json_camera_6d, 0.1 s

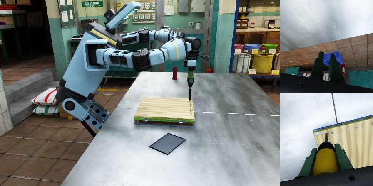R 296 -78 1333, 3 94 34, -18 33 -92, 37. L 414 -317 2005, 40 67 63, -69 -23 68, 13. Base. Camera 563, -3 -94 -34
{"right": {"position": [0.296, -0.078, 1.333], "rotation": [0.983, 0.038, -0.181, -0.184, 0.334, -0.925], "gripper": 0.037}, "left": {"position": [0.414, -0.317, 2.005], "rotation": [-0.600, 0.708, -0.374, -0.695, -0.229, 0.682], "gripper": 0.013}, "base": [0.000, 0.000, 0.000]}

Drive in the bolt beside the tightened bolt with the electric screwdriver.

{"right": {"position": [0.294, -0.087, 1.321], "rotation": [0.983, 0.039, -0.182, -0.184, 0.334, -0.924], "gripper": 0.000}, "left": {"position": [0.413, -0.318, 2.005], "rotation": [-0.599, 0.708, -0.374, -0.695, -0.228, 0.682], "gripper": 0.013}, "base": [0.000, 0.000, 0.000]}
